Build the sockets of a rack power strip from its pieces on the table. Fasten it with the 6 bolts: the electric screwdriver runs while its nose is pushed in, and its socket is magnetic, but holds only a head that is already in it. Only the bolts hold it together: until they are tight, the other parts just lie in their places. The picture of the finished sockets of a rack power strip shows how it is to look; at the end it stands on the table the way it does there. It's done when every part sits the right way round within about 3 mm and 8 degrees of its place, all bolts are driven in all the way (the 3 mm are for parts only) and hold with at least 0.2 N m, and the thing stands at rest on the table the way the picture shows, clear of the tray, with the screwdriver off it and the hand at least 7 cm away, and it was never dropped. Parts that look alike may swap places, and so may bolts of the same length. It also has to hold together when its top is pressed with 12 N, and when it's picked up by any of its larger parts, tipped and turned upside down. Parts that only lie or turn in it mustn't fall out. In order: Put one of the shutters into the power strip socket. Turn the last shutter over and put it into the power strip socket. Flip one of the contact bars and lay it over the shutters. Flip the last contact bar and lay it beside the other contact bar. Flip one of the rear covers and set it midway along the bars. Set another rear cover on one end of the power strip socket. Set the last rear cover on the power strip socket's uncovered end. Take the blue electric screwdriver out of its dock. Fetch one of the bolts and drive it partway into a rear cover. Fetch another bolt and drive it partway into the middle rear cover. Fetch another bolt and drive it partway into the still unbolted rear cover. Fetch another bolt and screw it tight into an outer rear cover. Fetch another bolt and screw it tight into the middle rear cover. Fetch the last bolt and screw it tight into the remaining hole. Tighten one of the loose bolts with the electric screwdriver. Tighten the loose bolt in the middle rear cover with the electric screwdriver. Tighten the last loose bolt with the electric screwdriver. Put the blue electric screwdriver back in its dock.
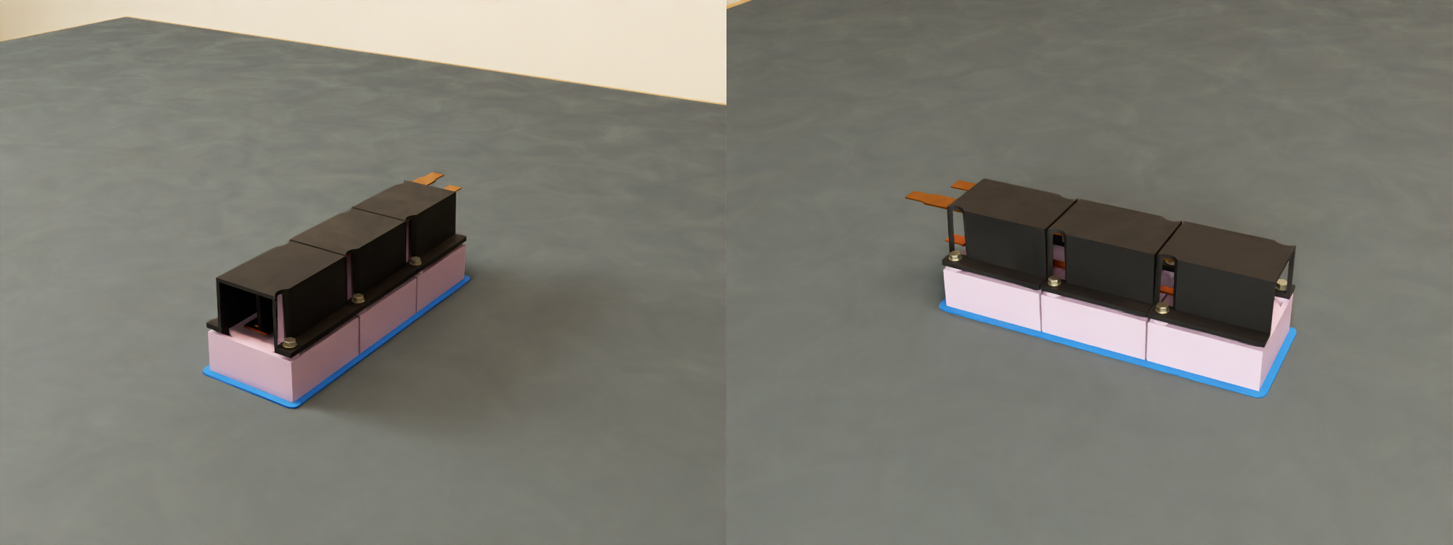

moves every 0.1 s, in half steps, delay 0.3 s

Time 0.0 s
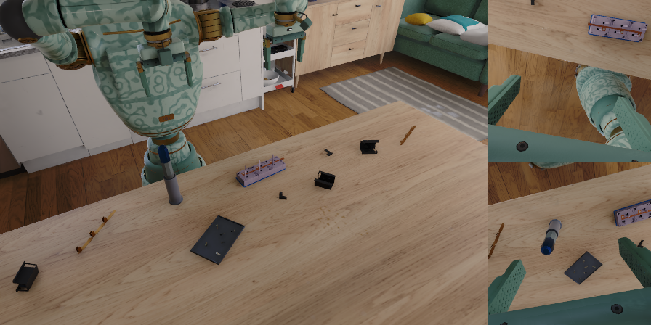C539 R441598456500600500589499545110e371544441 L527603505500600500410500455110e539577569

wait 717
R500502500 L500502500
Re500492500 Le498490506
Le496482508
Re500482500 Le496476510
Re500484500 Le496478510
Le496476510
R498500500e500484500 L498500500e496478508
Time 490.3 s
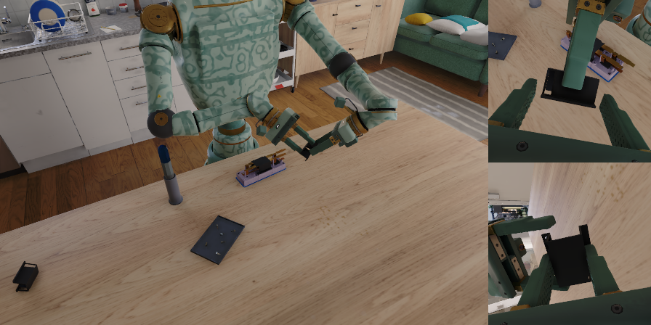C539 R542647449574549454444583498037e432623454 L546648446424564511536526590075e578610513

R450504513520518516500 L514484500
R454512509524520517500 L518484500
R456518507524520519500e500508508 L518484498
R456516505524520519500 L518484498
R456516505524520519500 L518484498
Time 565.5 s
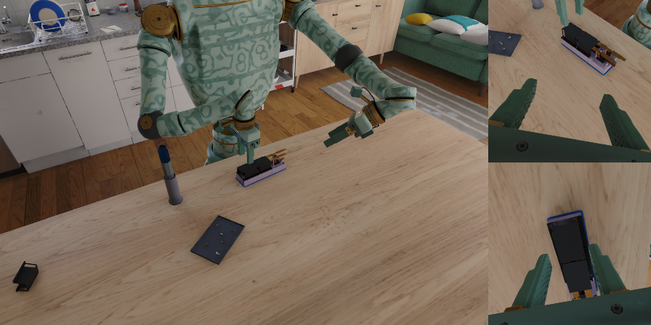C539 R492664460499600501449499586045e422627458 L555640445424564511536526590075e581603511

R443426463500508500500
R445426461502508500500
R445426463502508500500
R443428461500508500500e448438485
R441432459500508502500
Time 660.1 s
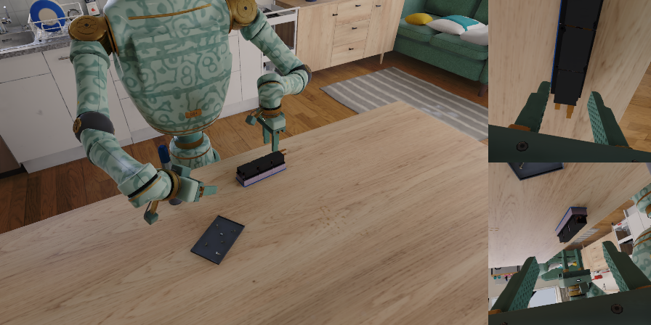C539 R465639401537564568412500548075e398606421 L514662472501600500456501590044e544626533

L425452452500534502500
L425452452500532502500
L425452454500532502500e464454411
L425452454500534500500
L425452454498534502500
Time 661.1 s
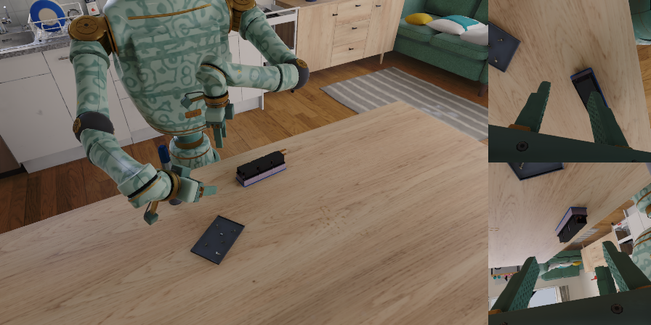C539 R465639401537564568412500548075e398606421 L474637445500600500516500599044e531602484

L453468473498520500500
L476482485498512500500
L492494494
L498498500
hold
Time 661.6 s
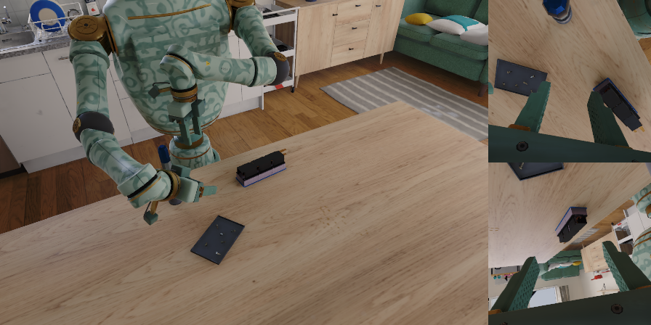C539 R465639401537564568412500548075e398606421 L456626435500600500541500591044e515592472

hold
hold
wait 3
B496495500
B490486500
B485477501
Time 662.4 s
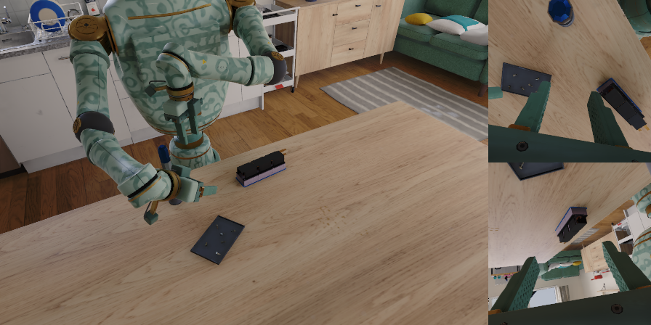C539 R465639401537564568412500548075e398606421 L455626434500600499543501590044e514592471

B481472501
B479470501
B481471500
B485477500
B490485500
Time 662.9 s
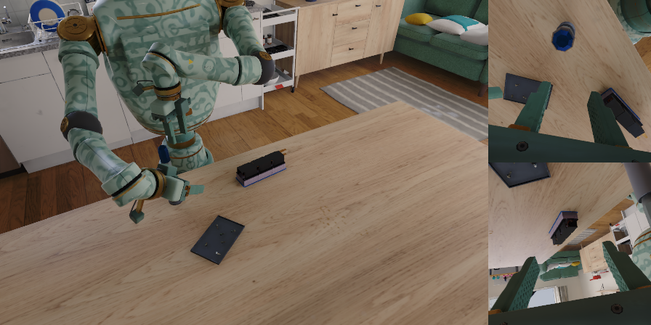C539 R457639402537564568412500548075e388606423 L447625435500600499543501590044e503592473

hold
hold
hold
hold
hold
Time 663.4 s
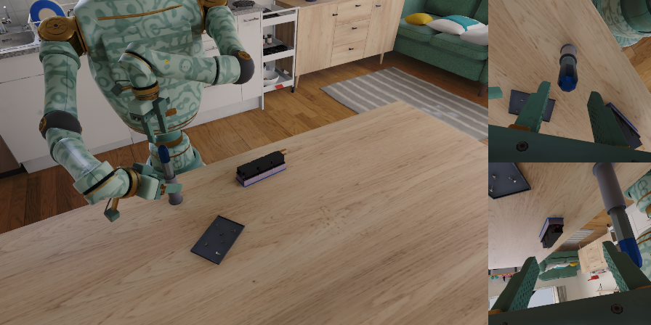C539 R442639404537564568412500548075e376606424 L432625437500600499543500590044e491592474

hold
hold
hold
hold
hold
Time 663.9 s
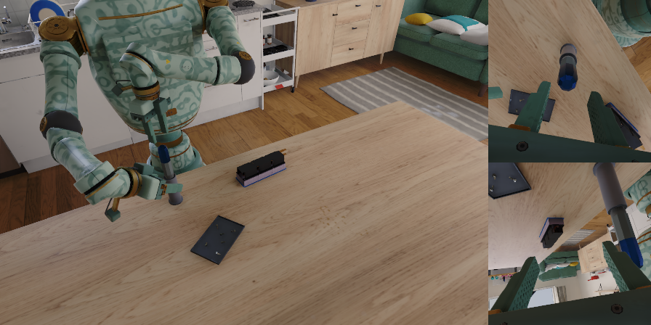C539 R443639404537564568412500548075e376606424 L433626437500600499543501590044e491592474

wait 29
L500504500500500500517
L502516500
L502520500
hold
L500502502
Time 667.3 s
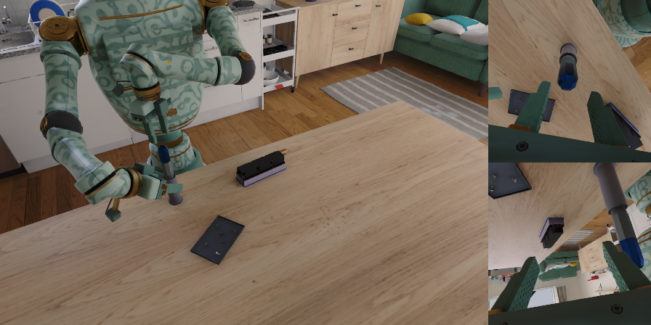C539 R443639404537564568412500548075e376606424 L433626437500600500543501590059e491592474

hold
hold
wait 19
L500504500500500500484
L498516498
L498532496
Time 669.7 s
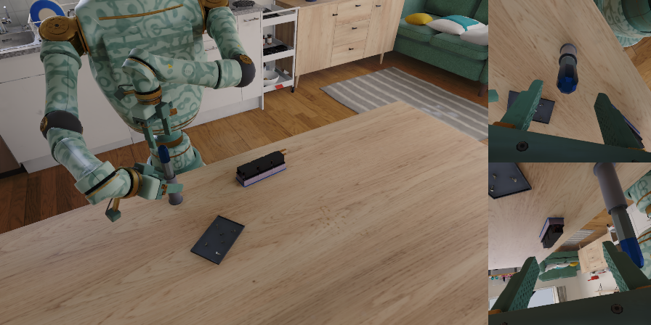C539 R443639404537564568412500548075e376606424 L433629437500600499543501590061e491594475

L500548498
L502560500e489558522
L502564502
L502562502500498500500
L500554500
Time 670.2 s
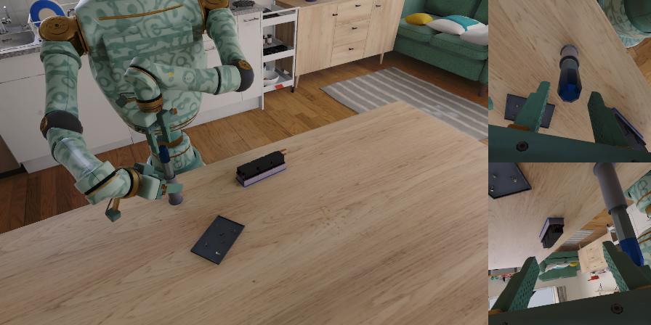C539 R443639404537564568412500548075e376606424 L433635436500600500543500590045e490600477

L500544502
L500526502e490526516
L498512500
L498504500
hold
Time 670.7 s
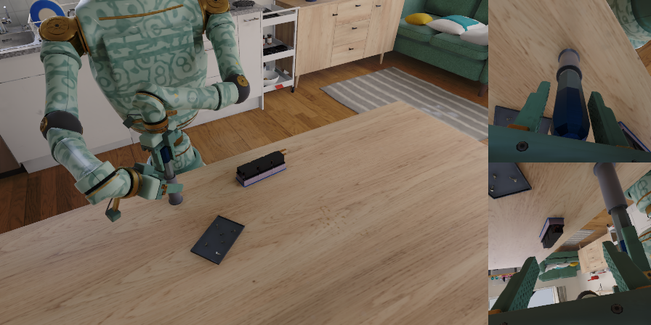C539 R443639404537564568412500548075e376606424 L433651436500600500542500591045e486613483

hold
L500498502498500500460
L500498502500500500460
L500500500500500500469
L500500502
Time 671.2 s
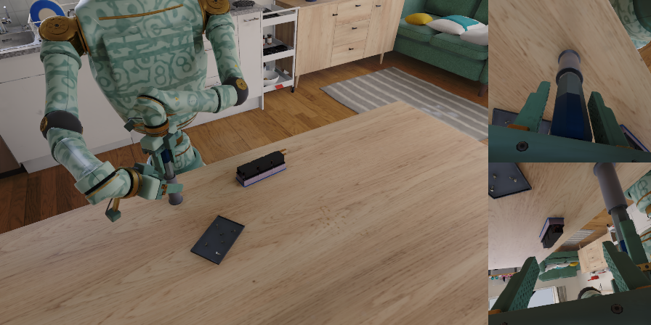C539 R443639404537564568412500548075e376606424 L433653436499600500542500591045e485615484

hold
hold
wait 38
R500500500500504502500 L500494502
R498504496500512506500 L500486500
R496508494500520510500 L500476500
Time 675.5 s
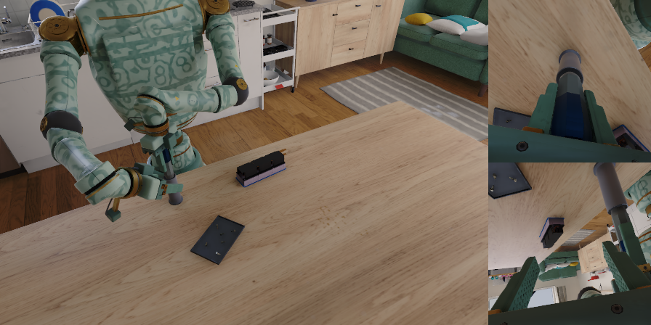C539 R443639404537564568412500548075e376606424 L433653436499600499542501591029e485615484

R496512492502526512500 L498466500
R494514488502530514500 L500460502
R494514488502532516500 L502460500
R494512490502532516500 L500460500
R494512490502532516500 L498460502
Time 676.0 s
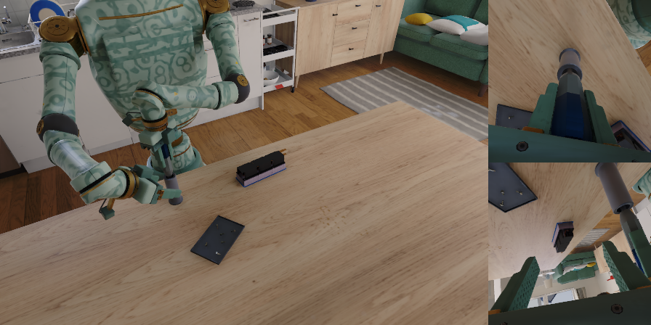C539 R442642402542566562422493562075e372608424 L433647436500600499542501591029e487611482

R494514488502532516500 L498462502
R494514488502532516500 L498462502
R494514490502532516500 L498462502e502474488
R494514490500534516500 L498460500
R492514488500532516500 L498460500
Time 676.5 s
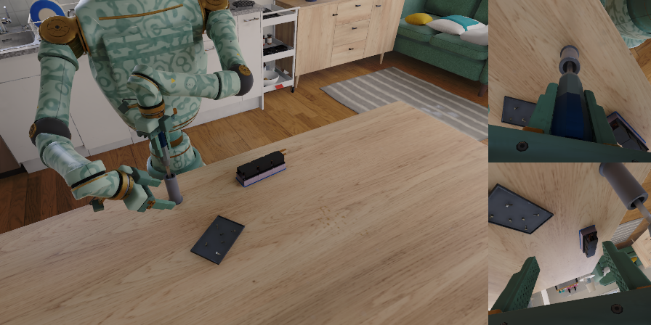C539 R440646399549572550446480582075e365611426 L433637436500600499542501591029e489603478

R492514488502532516500 L500460502
R492514488502532516500 L500462500
R492514488502532516500 L502460498500502500500e508456490
R492514488502532516500 L506468490500504500500
R492512488502532516500 L517482478500508500500
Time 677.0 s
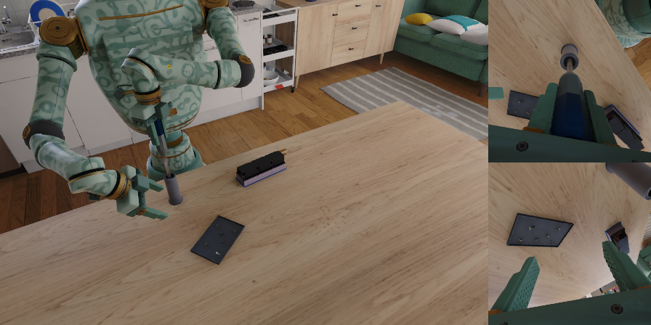C539 R438649396550578537473473593075e359613427 L433628436500600499542501591029e491594475

R490514488500532516500 L525494465500512500500
R490514490500532516500 L529500459500514500500
R490514490502532516500 L527502459500514500500e496504500
R490512488502532516500 L527502461498514500500e500496498
R490512488502532516500 L527502463498514500500
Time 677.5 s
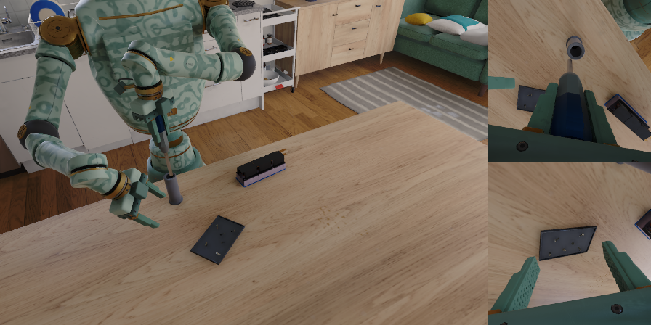C539 R436653392547585523507470595075e356613427 L436622431499600500547500588029e492589474

R490512488502532516500 L523502471498516500500
R490514490502532516500 L520504482498518500500
R490512490500532516500 L518504490500518500500
R490512490500532516500 L516504494500518500500
R490512488502532516500 L512504496500516500500e506500502
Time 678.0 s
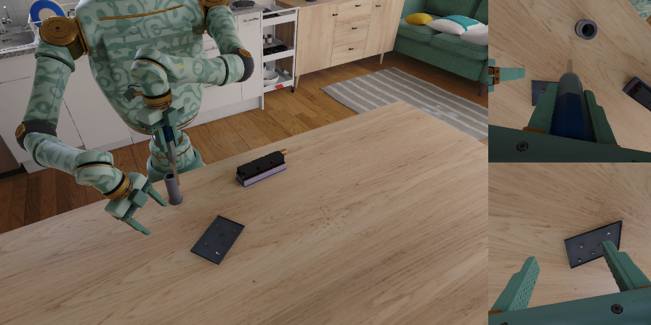C539 R433658389538592511542472586075e355613427 L444624420499600500561501580029e490589473

R488512490502532516500 L510504500500516498500
R488512490502532516500 L508502504498518498500e512496504
R488514490502532518500 L504502514498518500500
R490512492502532518500 L499502524500518502500
R490512492500532516500 L495504532502518500500
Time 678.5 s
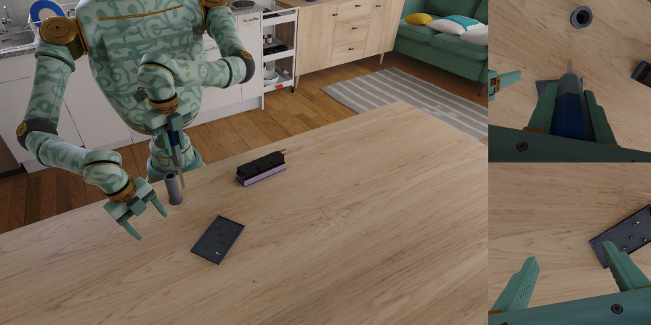C539 R429661386526597503570479568075e356611426 L447626419500600500573500569029e491591474

R490512490500532516500 L491504536502518500500
R490512490502532516500 L491502536500516500500
R490512492502532516500 L493500528500512500500
R490510494500528514500 L494500518
R490506494500520510500
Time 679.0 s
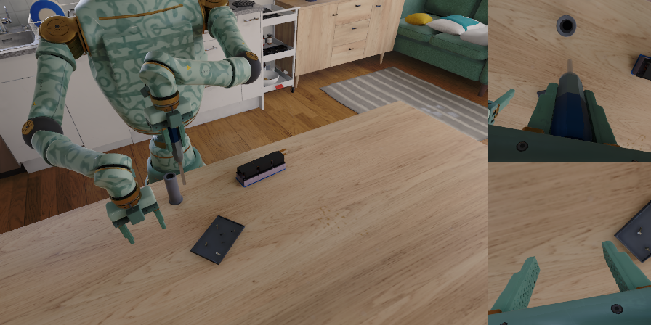C539 R427665384512599500588489546075e361610425 L446627425499600500583501556029e495592476

R494504498500512506500
R498502500
hold
R500498502500500500500
L500496500500502500500
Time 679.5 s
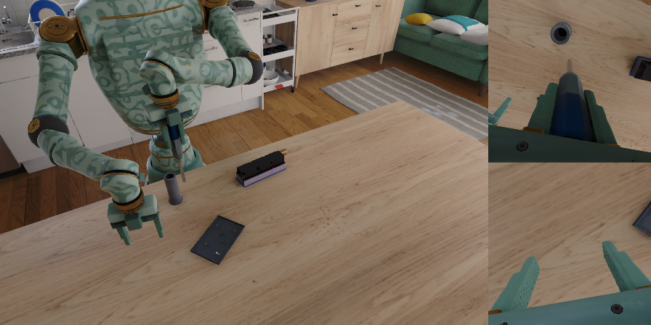C539 R425667382501600500597499525075e366608424 L445628429499600500585501552029e497593477

hold
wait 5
B500502500
B500511500
B500523500
B500535500
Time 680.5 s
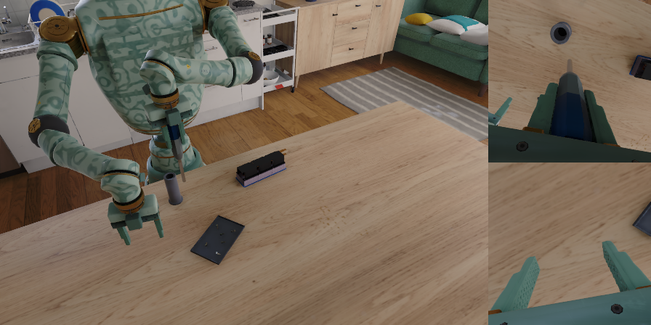C539 R425667382501600500597499525075e366608424 L445627429499600500586501551029e497593477

B500545501
B500553501
B500556500
B500557500
B500553500
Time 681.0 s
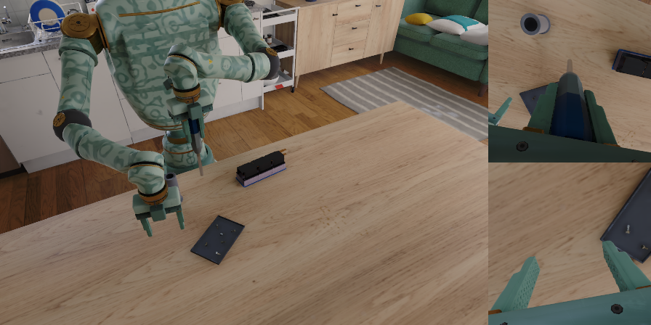C539 R440667390501600500597499525075e380608430 L460627437499600500586501551029e510593484

L498498502 B500547500
B500539501
B500528501
B500515500
hold
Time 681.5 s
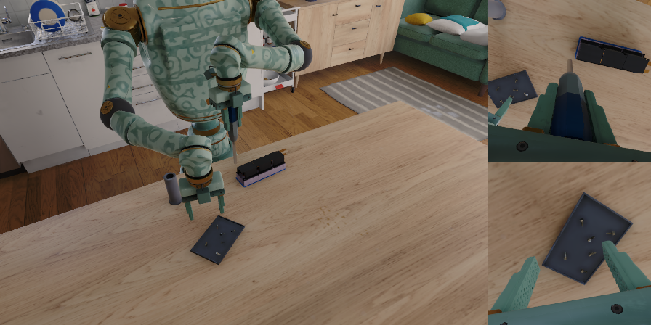C539 R466667403500600500597500525075e405608443 L486627450499600500586501551029e536593497

hold
hold
hold
hold
hold
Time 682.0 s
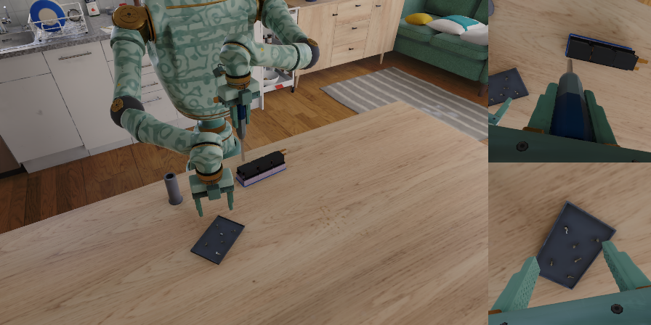C539 R470667405501600500597499525075e412608447 L490628452499600500586501551029e543593500

hold
hold
hold
hold
hold
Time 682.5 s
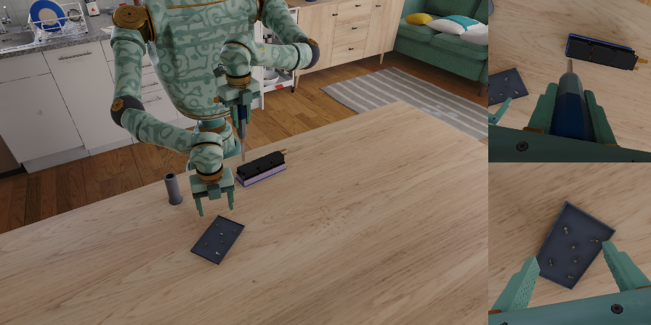C539 R470667405501600500597499525075e412608447 L490627452499600500586501551029e543593500

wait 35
R498514500500500500460 L500510500
R496546498500500500460 L498538498
R496558498500502500460 L498548496
R498534498500502500475 L498528498
hold
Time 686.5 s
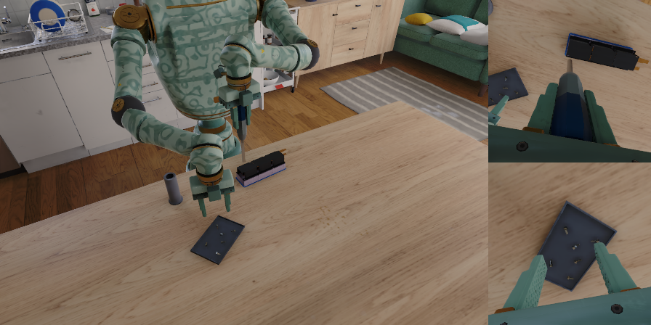C539 R470670405501600500597499525042e412609447 L490629452499600500586501552029e542594500

hold
hold
hold
hold
hold
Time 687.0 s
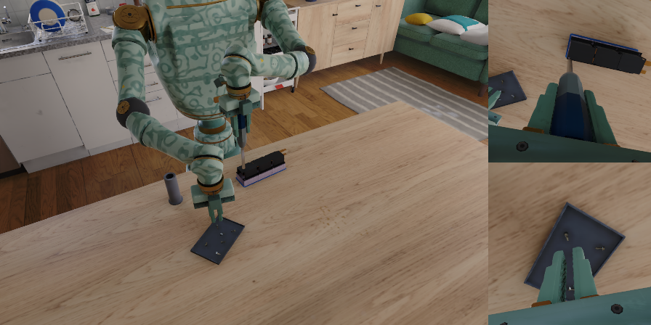C539 R470676404501600500597499524010e414611449 L490635451499600500586501551029e541599502

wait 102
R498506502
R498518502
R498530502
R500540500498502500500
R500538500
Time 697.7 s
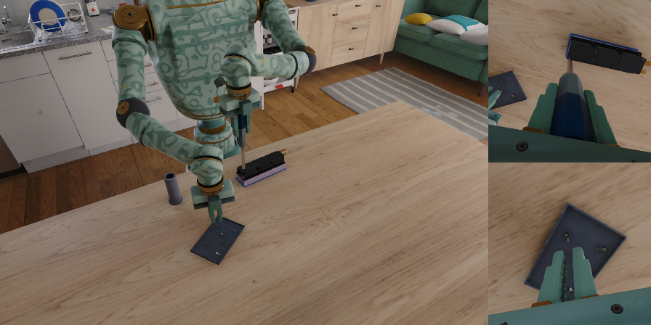C539 R470677404501600500597499524010e414611449 L490635451499600500586501551029e541599502

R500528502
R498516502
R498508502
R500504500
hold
